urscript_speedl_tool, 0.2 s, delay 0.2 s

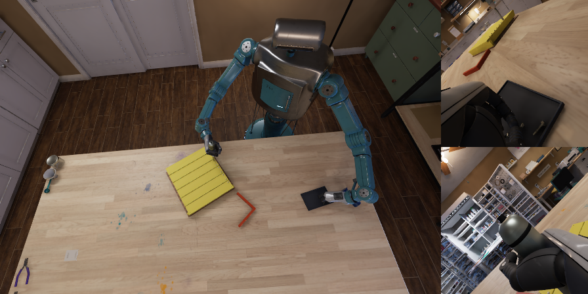R -41 957 451, 89 2 -45, -45 3 -89, 0, tips 35 64 103, 20 38 68, 5 37 67. L 504 1154 248, -4 100 2, 100 4 -5, 0, tips 18 -40 105, 19 -54 107, 7 -44 65. Base. Camera 1157, -5 89 45, 100 6 0

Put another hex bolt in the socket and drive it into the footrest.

speedl(in_tool([0.000, 0.000, 0.000, 0.00, 0.00, 0.00]), a=5) # right
rq_move(255) # right
set_thumb([0.000, 0.000, 0.000]) # right
set_index([0.000, 0.000, 0.000]) # right
set_middle([0.000, 0.000, 0.000]) # right
speedl(in_tool([0.026, -0.029, 0.001, 0.00, -0.03, -0.62]), a=5) # left
rq_move(254) # left
set_thumb([0.000, 0.000, 0.000]) # left
set_index([0.000, 0.000, 0.000]) # left
set_middle([0.000, -0.005, -0.001]) # left
set_base([0.000, 0.000, 0.00])
